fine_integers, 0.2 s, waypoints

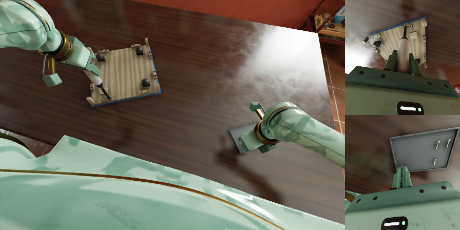R 345 -194 794, 0 0 -100, 63 -78 0, 3. L 390 373 944, 32 1 -95, -1 100 1, 30. Base. Camera 137 18 1321, 42 13 -90, 29 -96 0
34497,-19379,79404,-29565,-10519,5,258,38955,37262,94354,-64,28208,121,2960,0,0,0

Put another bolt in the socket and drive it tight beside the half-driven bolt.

34507,-19378,79394,-29564,-10523,2,547,39053,37329,94317,-76,28249,53,0,-3,-2,0
